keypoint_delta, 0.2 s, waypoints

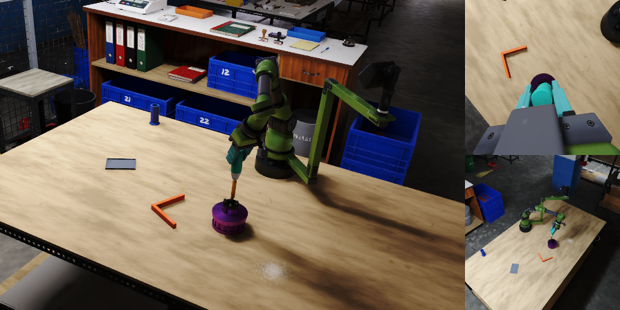R 84 699 1283, -25 91 34, 81 0 58, 38. Camera 948, 5 47 88, 99 -10 0

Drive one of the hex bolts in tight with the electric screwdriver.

R500499500528500521467500477
